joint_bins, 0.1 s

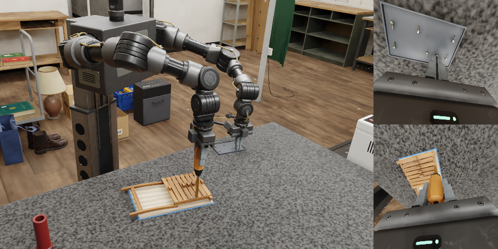R joints 106 20 -125 79 -65 21 -82, 605 -240 195, -2 -3 -100, 78 -63 0, 31. L joints 76 21 -100 68 -71 -7 100, 580 220 15, 0 0 -100, 59 81 0, 2. Torso joints 750. Base. Camera 1051 -1158 829, -43 79 -44, 86 50 5

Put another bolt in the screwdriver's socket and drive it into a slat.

130 128 129 129 126 129 128 0 129 129 129 131 126 128 130 8 128 128 128 128
